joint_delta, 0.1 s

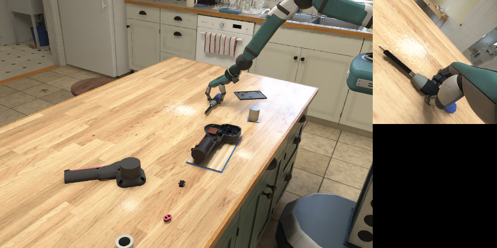R joints -10 67 85 -9 1, 689 121 19, -1 1 -100, 99 15 0, 27, tips 15 24 124, 24 66 125, 6 67 125. Torso joints 698. Base. Camera 85 1429 653, 44 -76 -47, -85 -52 4

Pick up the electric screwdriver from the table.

R500499501500500484t503528491i498483495m499485495 B500500500
